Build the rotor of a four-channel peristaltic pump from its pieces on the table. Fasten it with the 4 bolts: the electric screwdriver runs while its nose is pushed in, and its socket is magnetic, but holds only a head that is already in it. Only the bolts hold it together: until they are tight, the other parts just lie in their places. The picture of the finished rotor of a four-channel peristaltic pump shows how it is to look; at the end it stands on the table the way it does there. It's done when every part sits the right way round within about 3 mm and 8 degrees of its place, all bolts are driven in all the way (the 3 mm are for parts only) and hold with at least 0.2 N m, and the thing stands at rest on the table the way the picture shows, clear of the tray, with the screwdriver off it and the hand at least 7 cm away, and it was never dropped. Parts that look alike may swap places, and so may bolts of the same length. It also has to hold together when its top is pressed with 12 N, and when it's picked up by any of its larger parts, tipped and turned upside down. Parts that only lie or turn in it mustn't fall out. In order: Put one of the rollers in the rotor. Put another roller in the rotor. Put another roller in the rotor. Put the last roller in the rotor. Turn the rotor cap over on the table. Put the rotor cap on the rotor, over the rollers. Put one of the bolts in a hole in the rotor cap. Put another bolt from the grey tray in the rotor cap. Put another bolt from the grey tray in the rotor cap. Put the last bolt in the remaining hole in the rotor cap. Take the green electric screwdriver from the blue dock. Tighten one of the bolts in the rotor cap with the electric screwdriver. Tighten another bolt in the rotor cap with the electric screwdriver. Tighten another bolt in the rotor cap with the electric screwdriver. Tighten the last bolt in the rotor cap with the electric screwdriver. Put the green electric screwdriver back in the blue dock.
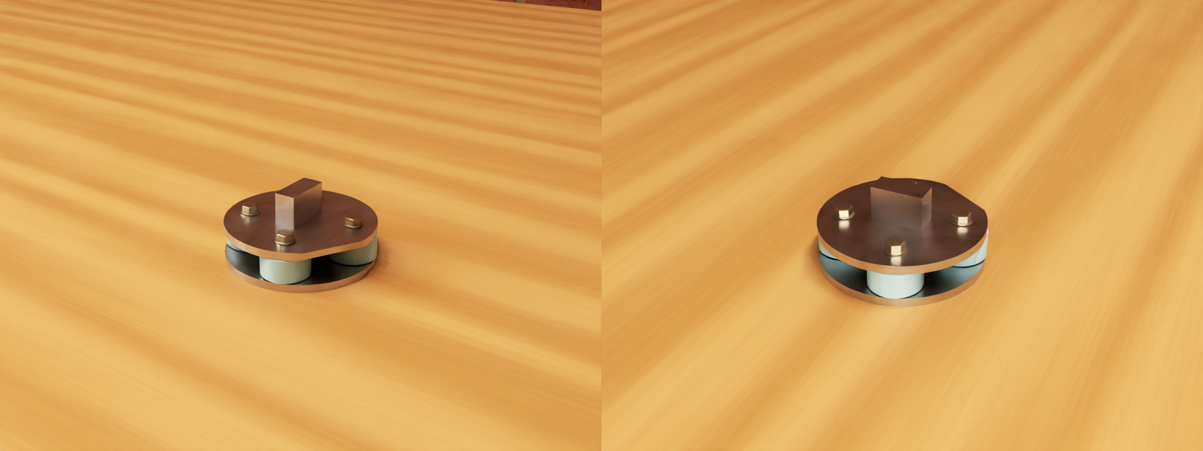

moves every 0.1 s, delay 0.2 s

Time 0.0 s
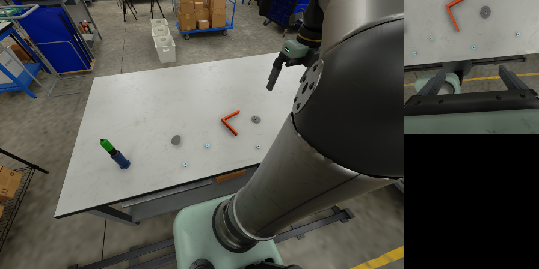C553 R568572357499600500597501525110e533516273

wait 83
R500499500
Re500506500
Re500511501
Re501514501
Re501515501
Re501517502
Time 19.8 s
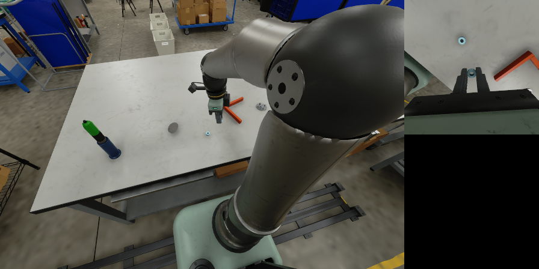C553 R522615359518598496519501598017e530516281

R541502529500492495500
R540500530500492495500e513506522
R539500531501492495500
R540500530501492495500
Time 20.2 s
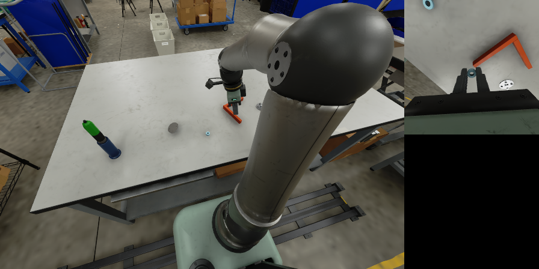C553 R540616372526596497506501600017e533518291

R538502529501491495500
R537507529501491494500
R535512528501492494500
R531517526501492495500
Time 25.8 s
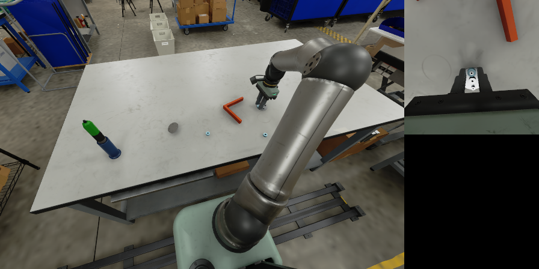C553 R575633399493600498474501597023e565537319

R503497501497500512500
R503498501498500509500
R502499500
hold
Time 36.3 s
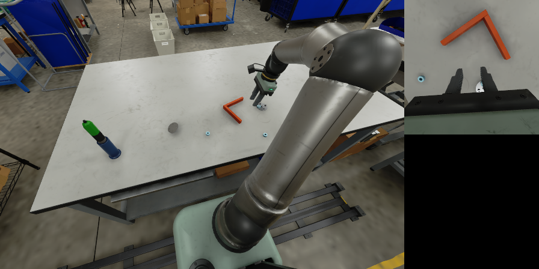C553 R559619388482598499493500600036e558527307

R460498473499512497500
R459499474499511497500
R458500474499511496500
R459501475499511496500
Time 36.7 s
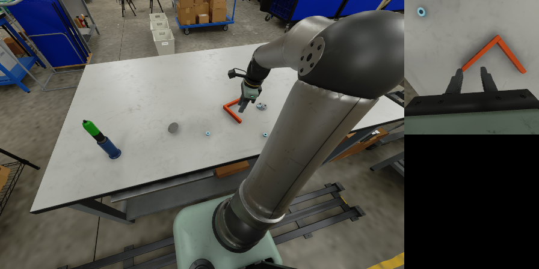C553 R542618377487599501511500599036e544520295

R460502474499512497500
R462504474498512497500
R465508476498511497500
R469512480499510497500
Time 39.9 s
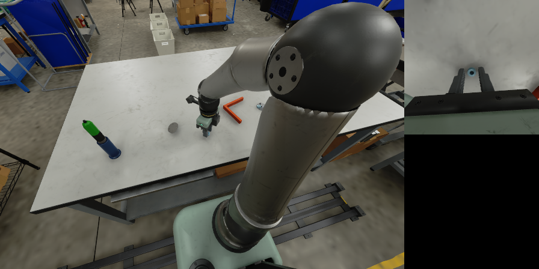C553 R506635355500600499549501587028e532518289

hold
R500500500500500500472
hold
hold
hold
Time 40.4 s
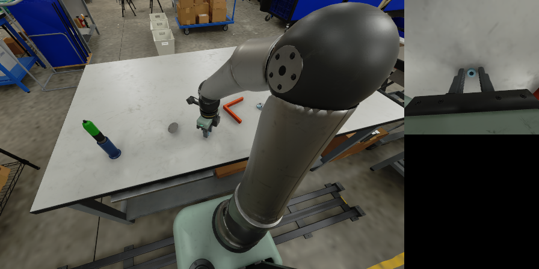C553 R507635355500600499549501587017e533518290

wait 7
R502495502
R504487504499502499500
R508479507499504498500
R512474509498505497500
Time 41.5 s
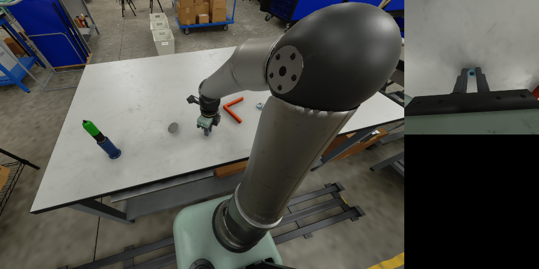C553 R507634356500600499550501587017e533518289

R518473513498507496500
R524475518497509496500
R530481521496510496500
R534488524496511495500
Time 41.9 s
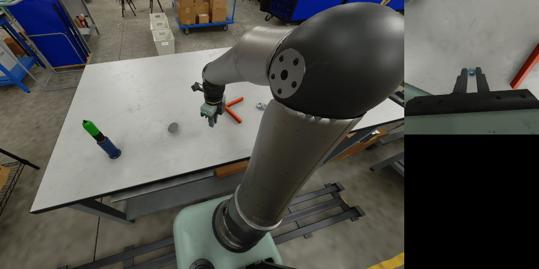C553 R514623361504600496557500582017e532517287

R536493526496511495500e517508527
R538496528496510495500
R540499530496510495500
R539500530496510496500
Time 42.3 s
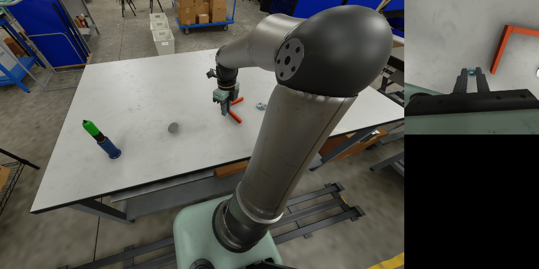C553 R529617372510599489570501571017e537520295

R539500529496511496500
R539500528496511496500
R538501527495510496500
R539502526495510496500
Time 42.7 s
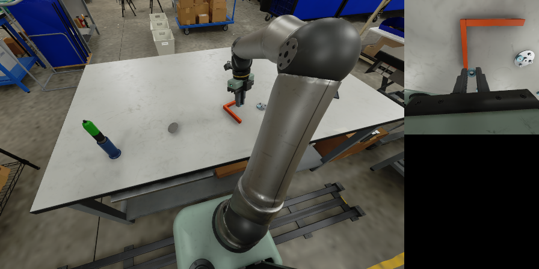C553 R546617385513597480581501559017e545526310

R538505526495511497500
R536509525495511497500
R533514523495510497500
R529518521495510497500
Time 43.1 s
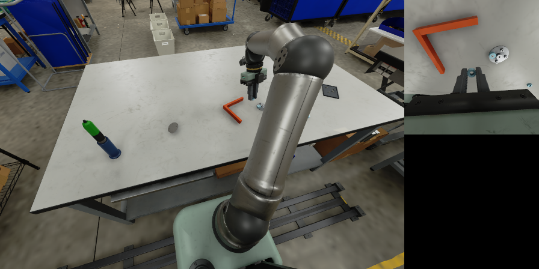C553 R563619397513595470590501544017e551536325

R523520517495509498500
R517521513496507498500
R511519508497506498500
R507515505498505499500
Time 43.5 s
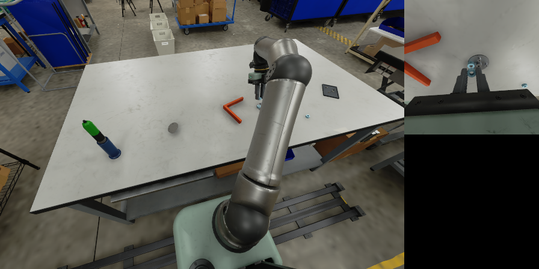C553 R575627405511591461595501531017e556551339

R503508502499503500500
hold
hold
R500500500
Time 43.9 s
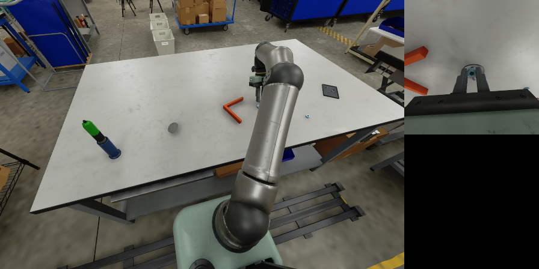C553 R578632407510590458597501525017e558559344

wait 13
R502501500502500500500
R503502500504500501500
R502502500504500501500
R500501500505500501500
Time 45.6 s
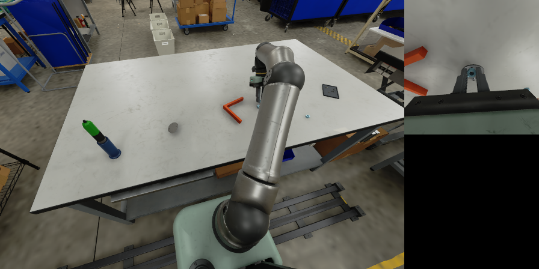C553 R578632407510591459597501525017e558558344

R500501499507500502500
R501500498510500503500e509482482
R501500498513500504500
R501499499516500504500
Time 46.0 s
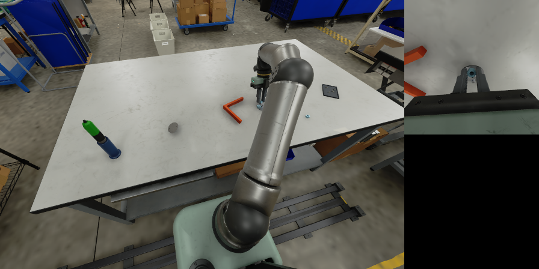C553 R579633407508594468597501525017e559554340

R500500499517500504500
R500501499516500504500
R500502500514500504500
R500504500510500503500
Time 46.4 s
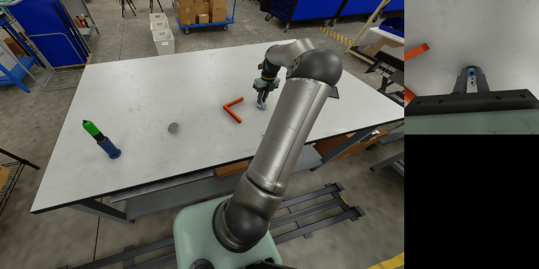C553 R579633407502600491597500525017e563544329

R501504500505500502500
R500504500
hold
hold
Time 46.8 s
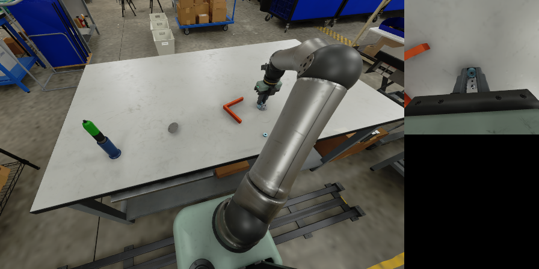C553 R579634407498600503597501525017e564539322

hold
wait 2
R500500500500500500514
R500500500500500500506
hold
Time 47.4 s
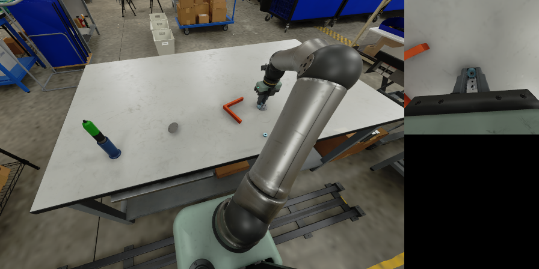C553 R579634407498600503597501525017e565539322

hold
R500499500
R500495500
R500492500503500500500
R501493498508500502500
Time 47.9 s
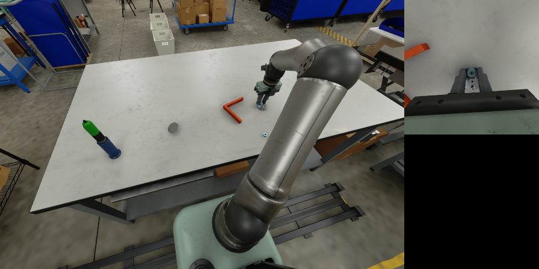C553 R579634407498600503597501525023e565539322

R502496496512500503500
R502496497514500504500
R500496498512500503500
R501498498
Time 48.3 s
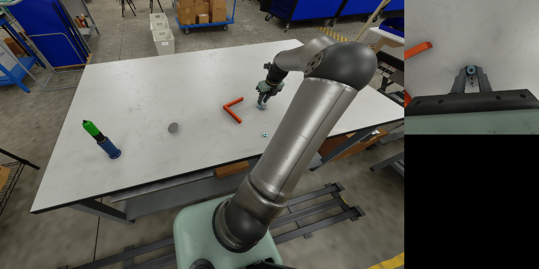C553 R579632406496599514597501526023e565535316

R500500499502500501500
R500501500
hold
hold
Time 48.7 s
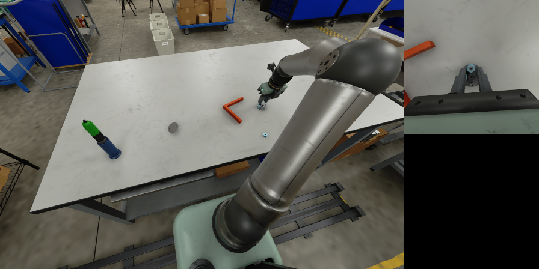C553 R579630406493597525597501526023e566533311

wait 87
R500499500
R499494497499502500500
R498487493499504500513
R497483486498506499500
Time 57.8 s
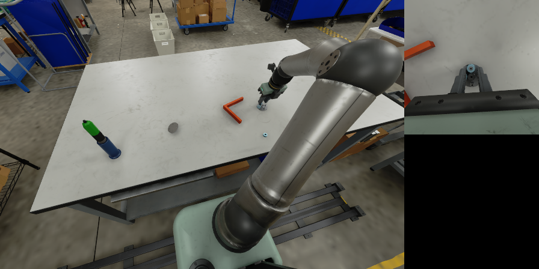C553 R579630406493597525597501526023e566533311

R497483479497509499500
R494485470496513500500
R493487463495516500500
R494491457494518500500
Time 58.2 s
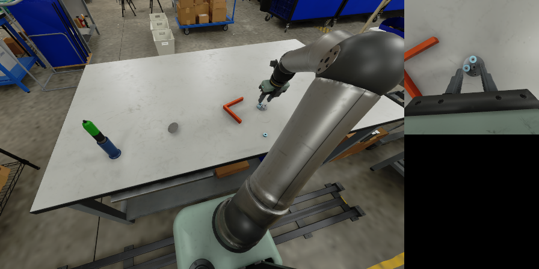C553 R579624400496597523599501516036e561528306

R494495453493519500500
R494499451493520501500
R493503452493519502500
R493506455493518502500
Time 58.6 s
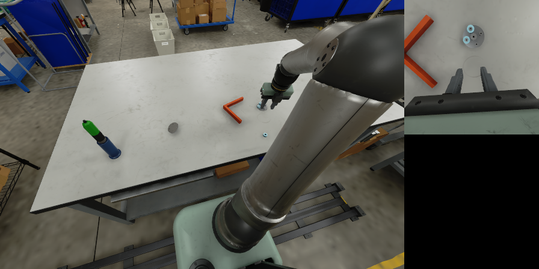C553 R576620382501599515599501489036e550521294

R494508460494518502500
R495511468495516502500
R496512476496512502500
R497512485497509501500
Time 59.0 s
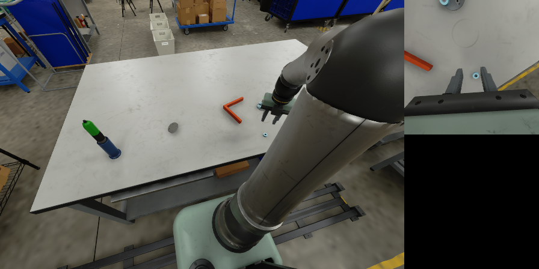C553 R574622362501600506592502461036e542518285

R499510491498506501500
R500506496498503501500
R500502499
hold
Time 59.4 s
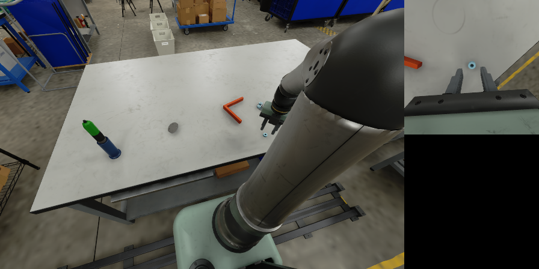C553 R573627354499600502585502448036e542517284

hold
hold
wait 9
R500502500500500500492
R501506502
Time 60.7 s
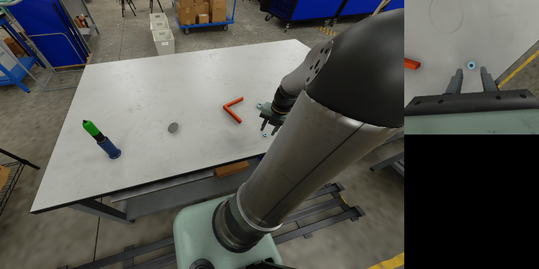C553 R573628354499600501585501447036e542517284

R502511503
R502513503
R502513502
R501511501
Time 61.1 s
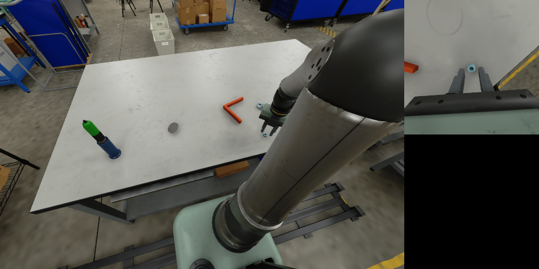C553 R573631355499600501585501447028e544518286

R500507501
hold
hold
R500500500500500500472
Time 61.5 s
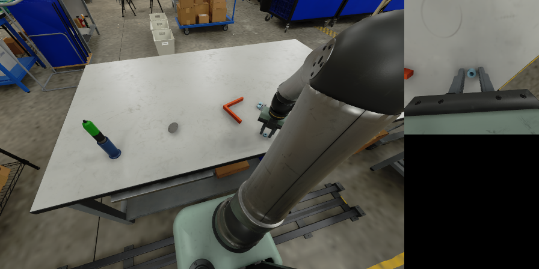C553 R573635356499600501585501447028e546519289

hold
hold
hold
hold
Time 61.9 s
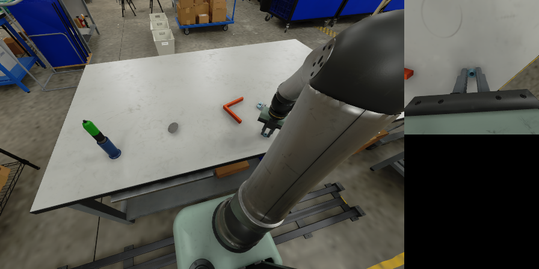C553 R573635356499600501585501447017e546519289

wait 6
R500499500500501500500
R501492504499502501500
R503484509498504501500
R504479514497508502500
R505477520495511504500e513505511
R507478529494513506500
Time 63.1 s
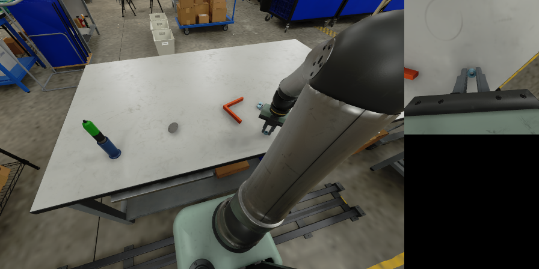C553 R574632357498600499583501445017e546519289

R509481536493515506500
R510486541493516507500
R512492544493517508500
R514500546494518509500
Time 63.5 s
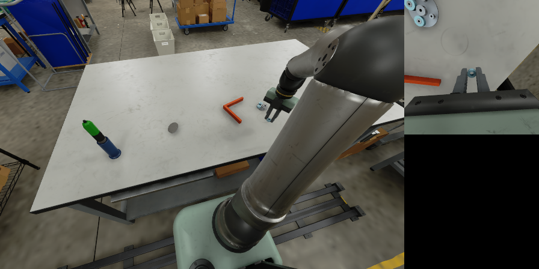C553 R577622369489599492570502429017e553523298

R513507547495518509500
R512513542496517508500
R510517536496516508500
R508518529497514507500
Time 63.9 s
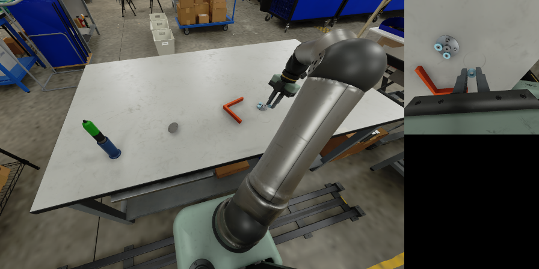C553 R583621389474596487549502413017e565536317

R506519522498511506500
R503516514499508505500
R502512508500506504500
R501506503
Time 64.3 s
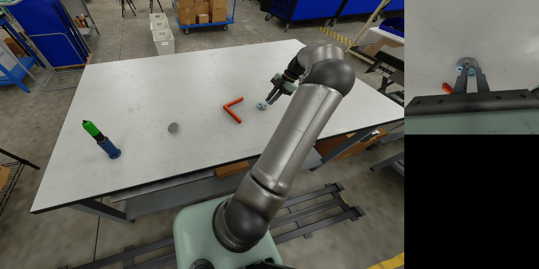C553 R586629402461591489530501405017e573550329

hold
hold
R500500500
hold
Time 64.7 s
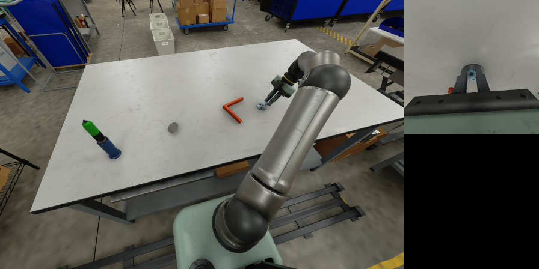C553 R587632404457590491524502403017e575553331

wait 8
R500500499500501499500
R501501498500501498500
R501501498501501497500
R500502499501501497500
R499501499501500495500
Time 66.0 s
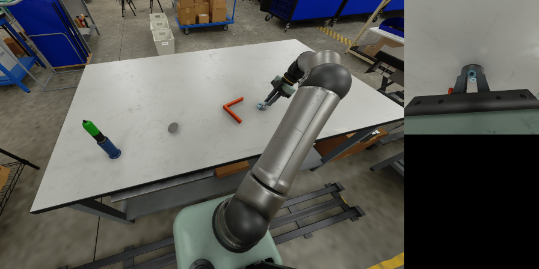C553 R587632404458591491524502403017e575552330

R499501500502500492500
R498500500503500488500
R499500499503500485500
R499499499504500484500
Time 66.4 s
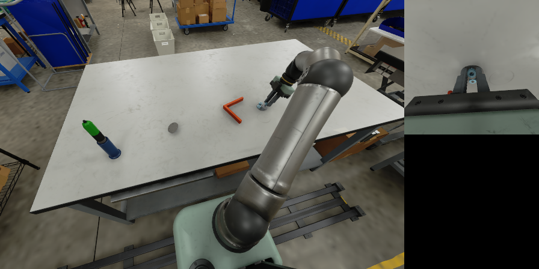C553 R587633404466594494523502403017e572548328

R500500500504500484500
R499501500504500485500e483486492
R499503500503500487500
R499505500502500492500
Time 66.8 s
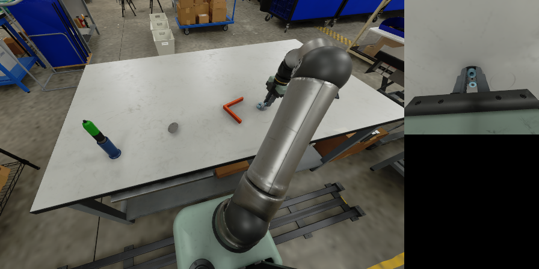C553 R587632403488599499523502403017e562540325

R499505500501500496500
R500503500
hold
hold
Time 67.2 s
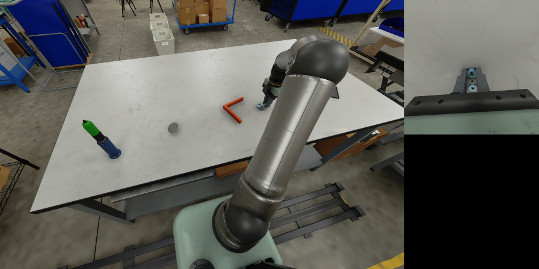C553 R587634403502600503524502403017e558537323

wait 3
R500500500500500500515
R500500500500500500506
hold
hold
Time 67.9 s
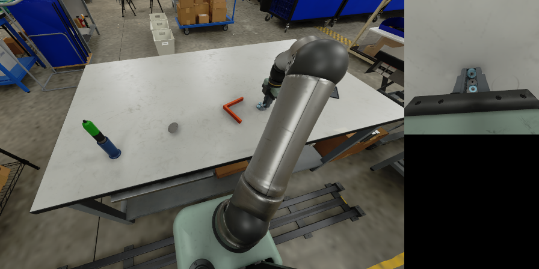C553 R587634403502600503524502403019e558537323

hold
hold
hold
hold
hold
